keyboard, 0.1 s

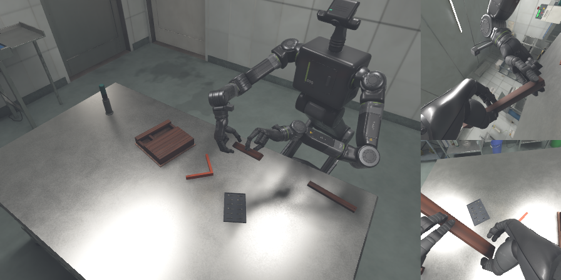R 114 872 909, 69 72 -10, -62 51 -60, 44, tips 15 18 124, 24 77 126, 6 76 125, -10 40 66, -21 39 60. L 167 814 825, -65 50 -57, 65 75 -9, 8, tips 15 -34 124, 24 -56 125, 6 -57 125, -10 -43 56, -22 -42 51. Base. Camera 1059, 0 68 73, 100 -1 0

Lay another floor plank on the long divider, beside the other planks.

L> x8
